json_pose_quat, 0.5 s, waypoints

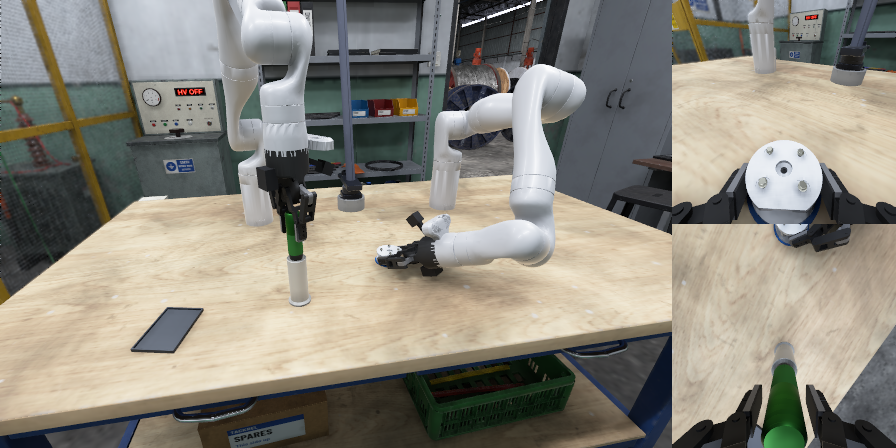R 519 -218 175, 0 0 -100, 86 50 0, 46. L 405 26 19, -74 -53 -42, -58 81 0, 66. Camera 1072 -216 415, -91 13 -40, 16 99 -2
{"right": {"position": [0.519, -0.218, 0.175], "rotation": [0.000, 0.498, 0.867, -0.002], "gripper": 0.046}, "left": {"position": [0.405, 0.026, 0.019], "rotation": [0.512, 0.259, -0.803, 0.164], "gripper": 0.066}}

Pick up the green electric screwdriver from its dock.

{"right": {"position": [0.519, -0.218, 0.174], "rotation": [0.001, 0.498, 0.867, -0.002], "gripper": 0.006}, "left": {"position": [0.405, 0.025, 0.019], "rotation": [0.511, 0.260, -0.803, 0.165], "gripper": 0.065}}
